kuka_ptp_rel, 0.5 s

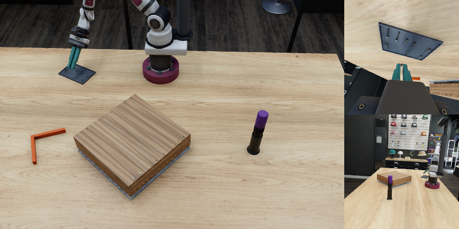R joints 108 42 118 64 52 5, 43 -404 63, 62 -31 -72, 33 94 -12, 6. Camera 1241 123 1080, -67 -4 -74, -5 100 -1

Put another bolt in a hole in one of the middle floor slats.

PTP_REL {A1 -11.08, A2 -11.57, A3 12.38, A4 0.20, A5 -1.49, A6 -25.09}
GRIP(0.2)
